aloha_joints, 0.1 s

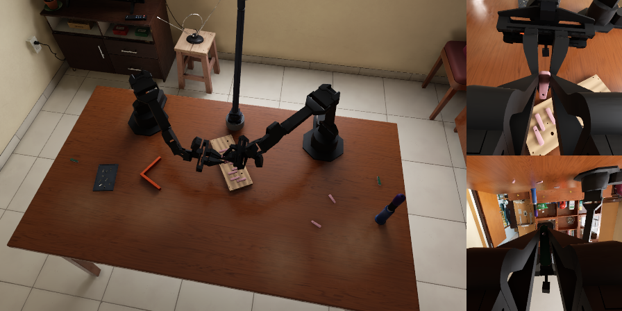R joints 43 21 107 114 52 -133, 350 6 173, -1 99 -13, -100 0 2, 10. L joints 45 13 91 49 47 -69, 350 17 201, -2 -77 -64, -100 0 3, 12. Camera 1114 200 1395, -54 -10 -83, -18 98 -1
[0.790, 0.230, 1.596, 0.856, 0.823, -1.208, 0.18, 0.755, 0.372, 1.871, 1.986, 0.916, -2.313, 0.15]

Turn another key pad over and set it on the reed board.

[0.790, 0.230, 1.596, 0.857, 0.823, -1.208, 0.03, 0.755, 0.372, 1.871, 1.986, 0.916, -2.313, 0.43]
